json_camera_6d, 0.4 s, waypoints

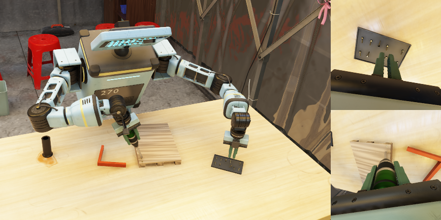R -144 132 1624, 26 72 65, -87 47 -17, 38. L 322 218 1748, -9 84 54, 98 18 -13, 10. Base. Camera 1150, 9 -84 -54
{"right": {"position": [-0.144, 0.132, 1.624], "rotation": [0.425, 0.518, -0.742, -0.867, 0.467, -0.172], "gripper": 0.038}, "left": {"position": [0.322, 0.218, 1.748], "rotation": [0.203, -0.514, 0.833, 0.975, 0.181, -0.126], "gripper": 0.010}, "base": [0.000, 0.000, 0.000]}

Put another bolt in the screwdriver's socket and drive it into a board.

{"right": {"position": [-0.144, 0.131, 1.623], "rotation": [0.425, 0.517, -0.742, -0.867, 0.468, -0.171], "gripper": 0.000}, "left": {"position": [0.323, 0.221, 1.751], "rotation": [0.198, -0.515, 0.834, 0.976, 0.178, -0.122], "gripper": 0.010}, "base": [0.000, 0.000, 0.000]}
